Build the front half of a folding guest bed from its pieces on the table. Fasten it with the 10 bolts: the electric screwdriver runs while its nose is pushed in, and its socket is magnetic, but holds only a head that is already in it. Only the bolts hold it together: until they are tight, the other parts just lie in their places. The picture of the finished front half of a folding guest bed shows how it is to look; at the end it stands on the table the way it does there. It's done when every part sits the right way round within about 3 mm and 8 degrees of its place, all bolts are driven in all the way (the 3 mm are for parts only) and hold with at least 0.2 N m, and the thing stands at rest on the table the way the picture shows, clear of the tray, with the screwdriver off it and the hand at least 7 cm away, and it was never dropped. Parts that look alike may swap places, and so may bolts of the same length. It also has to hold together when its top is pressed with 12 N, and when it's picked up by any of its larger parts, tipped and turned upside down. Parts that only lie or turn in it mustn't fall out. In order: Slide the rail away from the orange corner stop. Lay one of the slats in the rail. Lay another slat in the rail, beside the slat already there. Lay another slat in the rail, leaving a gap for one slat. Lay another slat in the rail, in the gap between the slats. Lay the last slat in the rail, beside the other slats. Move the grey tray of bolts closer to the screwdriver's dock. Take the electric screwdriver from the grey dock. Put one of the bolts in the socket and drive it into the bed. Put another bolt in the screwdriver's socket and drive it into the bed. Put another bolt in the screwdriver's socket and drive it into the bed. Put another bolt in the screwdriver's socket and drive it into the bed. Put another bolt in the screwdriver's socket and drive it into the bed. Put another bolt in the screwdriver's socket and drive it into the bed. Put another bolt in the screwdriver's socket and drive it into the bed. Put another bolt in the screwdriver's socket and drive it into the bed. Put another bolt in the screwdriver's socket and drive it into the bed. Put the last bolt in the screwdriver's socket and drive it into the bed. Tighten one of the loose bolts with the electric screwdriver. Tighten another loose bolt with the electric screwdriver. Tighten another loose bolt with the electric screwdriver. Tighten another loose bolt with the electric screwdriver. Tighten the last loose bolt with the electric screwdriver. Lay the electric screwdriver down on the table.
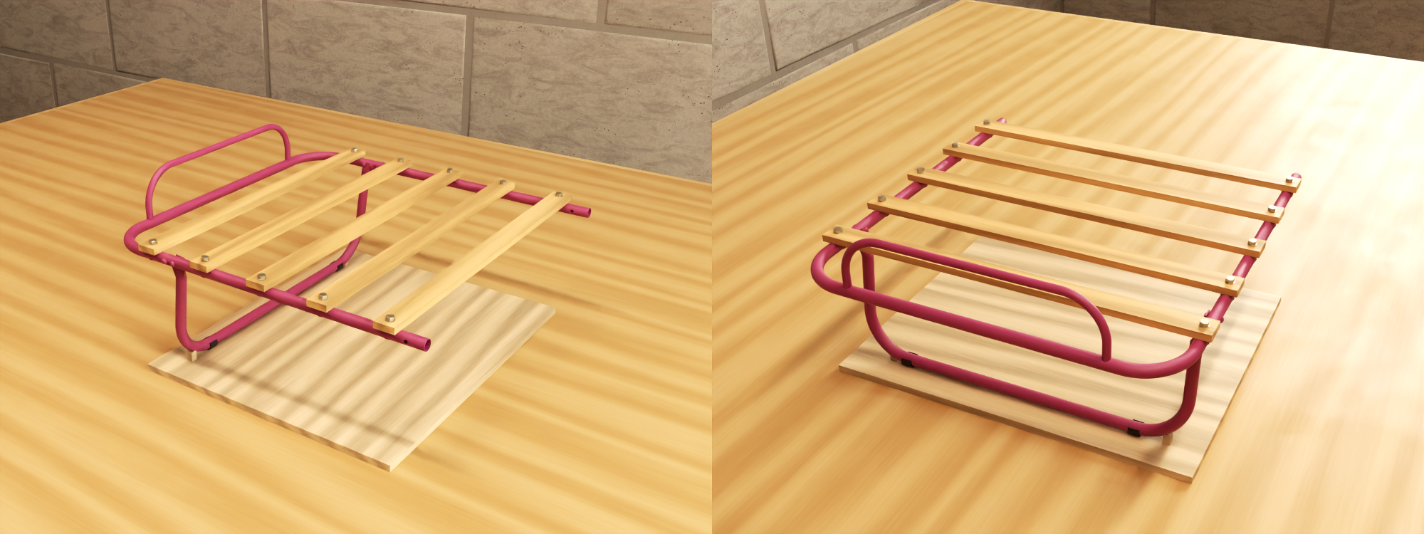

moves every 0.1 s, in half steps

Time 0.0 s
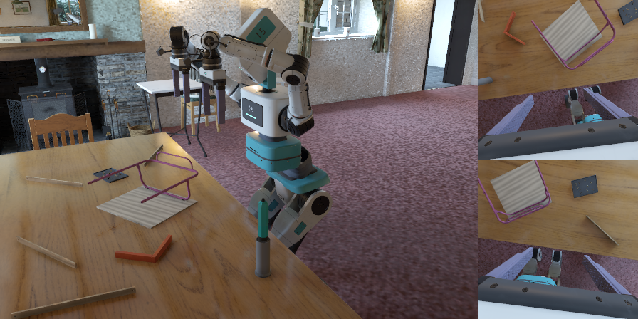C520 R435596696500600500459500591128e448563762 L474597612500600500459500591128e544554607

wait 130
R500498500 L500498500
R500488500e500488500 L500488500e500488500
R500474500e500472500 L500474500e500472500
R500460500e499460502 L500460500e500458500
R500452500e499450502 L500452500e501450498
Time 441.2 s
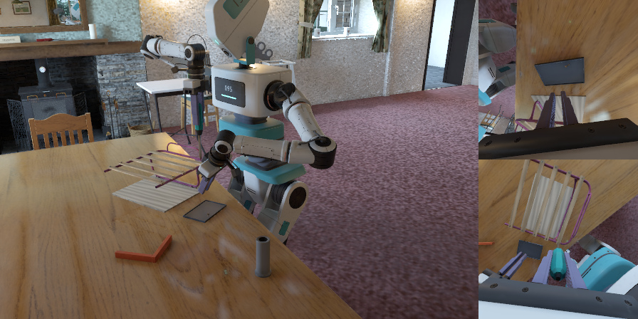C520 R456609644500600500540500591028e408541700 L462660596469585543444520420015e558609552

L514522473465480462500
L515522471466480465500
L516522470465480466500
L515522471465480469500
L512526475469482474500
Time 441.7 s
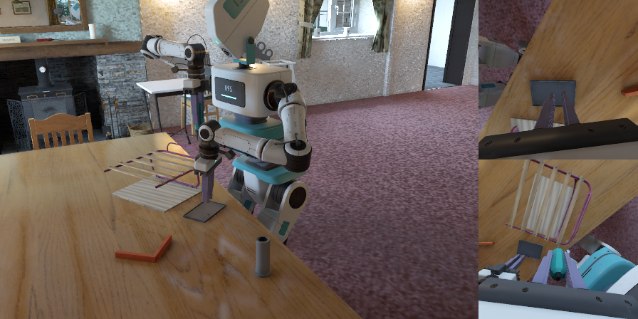C520 R456609644500600500540500591028e408541700 L466666588494599508465505406018e540611551

L510530482477486480505
L506530492488494489500
L502526497
L500514500500500500497
hold
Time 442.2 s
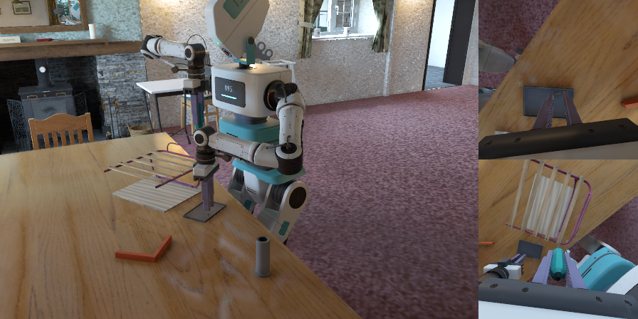C520 R456609643500600500540500592028e407541701 L467672586501600500470500405023e534613553

hold
hold
hold
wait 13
R503500499
R506508499
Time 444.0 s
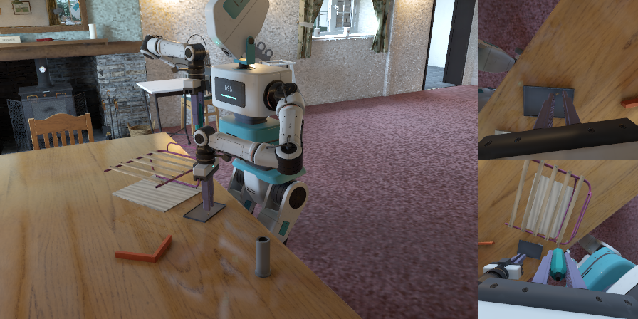C520 R457609643500600500540500591028e408541700 L467672586500600500470500405020e534613553

R506512499e504498498
R503510499
R502506501
L500500500
R500502500
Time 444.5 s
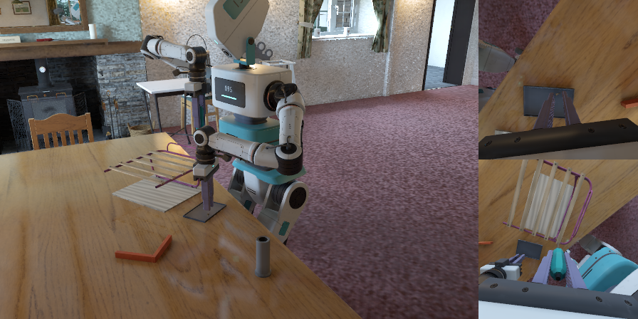C520 R457612643500600500540500592028e408541700 L467672586500600500470500405020e534613553

hold
R500502500
R500504500
R500504500
hold
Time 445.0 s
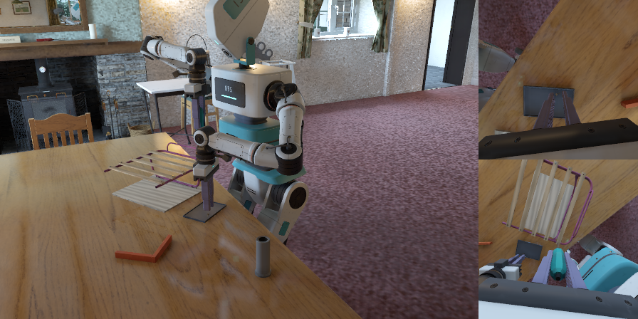C520 R457613643500600500540500591028e408542700 L467672586500600500470500405020e534613553

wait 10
R502500501 L500502500
R500504500 L496512502
R501508498 L492524504500502500500
R497506498 L492528504500504500500
R495502497 L495524504
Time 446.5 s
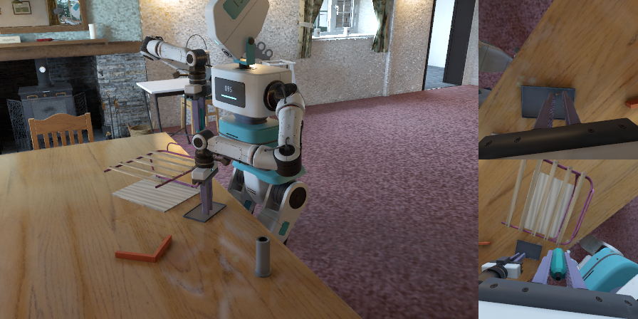C520 R457614643500600500540500592028e407542699 L466676587501600500468500405020e533615554

R501502496 L497520501
R507500497 L497516501499500502490
R508502503 L500510500
R502502508
R494502505 L500500500
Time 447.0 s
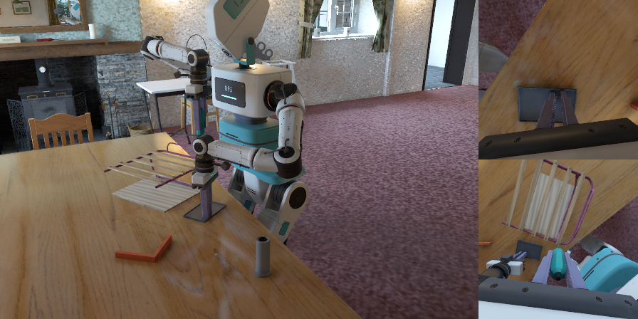C520 R458614643498600499540501592028e408542699 L465680587500600500468500405014e533616554

R491502499
R496502495
R504502493
R507502500 L493500503
R505502506 L487498508
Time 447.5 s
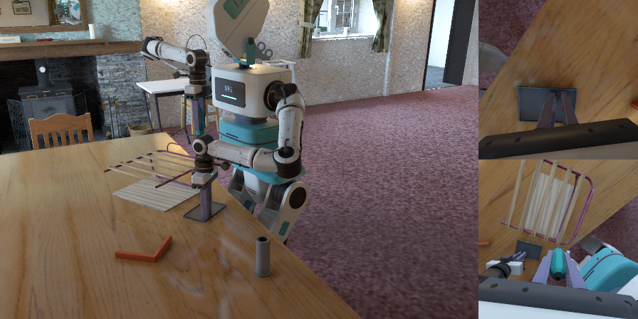C520 R458614643499600501540500591028e408542698 L465680587500600500468500405014e532617554

R498502506 L486498510
R493502503 L488500507500500500514
R495502497 L493500503500500500506
R500502493
R505502496
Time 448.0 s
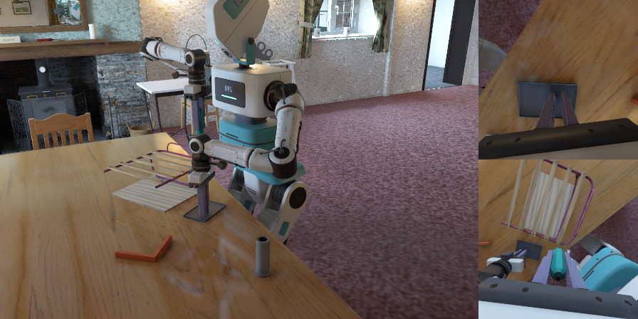C520 R457614643500600501540500591028e407543699 L462680589500600500468500405025e529617555

R506502502
R503502502
R500502500 L500498500
L498486499500504500500
R500502500 L498474499500508500500
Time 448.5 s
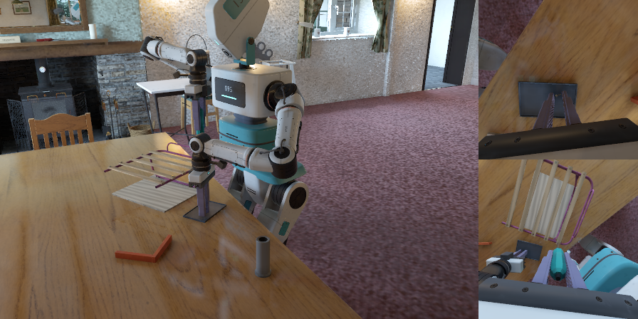C520 R458614643499600500540500592028e408542699 L462678589500600500467500406020e529617555

L499478497500524500503
L501490496500542500496
L502494494500552500500
L502494494501558498494
L500494493501560498500
